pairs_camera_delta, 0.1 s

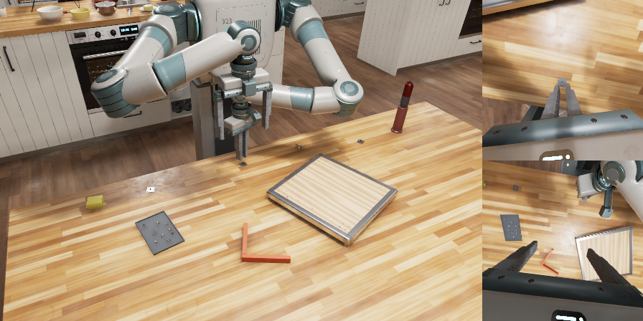R 6 -90 1059, 0 81 58, 91 -25 34, 128. L 2 -21 1364, 0 81 59, -71 42 -57, 15. Camera 820, 0 -81 -58

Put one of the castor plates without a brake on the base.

R: position x=+1 y=+0 z=+0 rotation rx=+0.0 ry=+0.0 rz=+0.1 | L: position x=+1 y=+12 z=+8 rotation rx=-0.3 ry=-0.3 rz=+0.4
